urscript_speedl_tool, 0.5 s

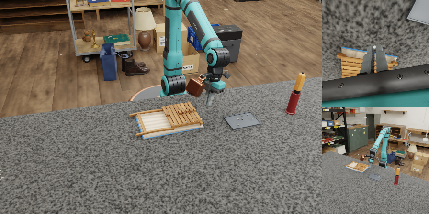R 228 790 1133, -12 98 -14, 71 -1 -71, 6. Base. Camera 855, 0 58 81, 100 0 0

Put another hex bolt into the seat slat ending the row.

speedl(in_tool([-0.013, -0.063, -0.006, 0.09, 0.29, 1.13]), a=5)
rq_move(255)
set_base([0.000, 0.000, 0.000])
